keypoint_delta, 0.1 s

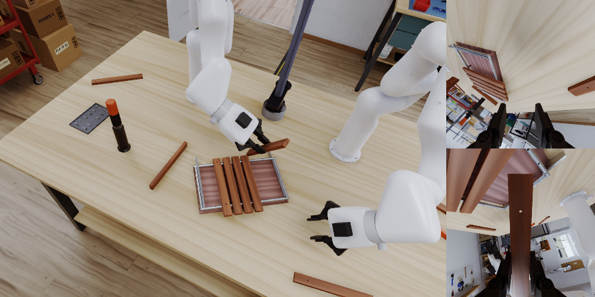R 171 692 580, 79 51 -35, 52 -25 81, 25. L 322 745 330, -53 79 30, 15 43 -89, 43. Camera 887, 6 78 62, 100 -8 0

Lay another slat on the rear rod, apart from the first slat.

R513496493500512523470535486 L497496468539515475553543477
